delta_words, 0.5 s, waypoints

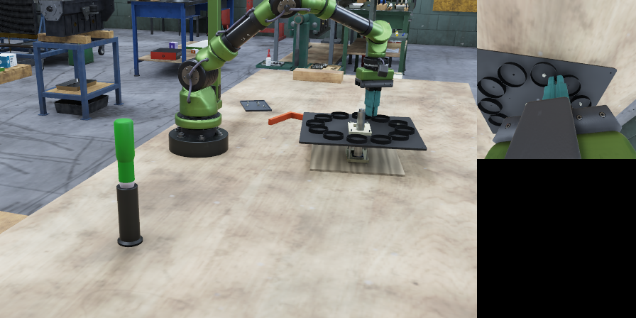R 386 396 1557, 0 100 0, 98 0 18, 5. Camera 504, 0 33 94, 100 -1 0

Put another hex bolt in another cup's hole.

R left 1 up 6 near 1 close 5
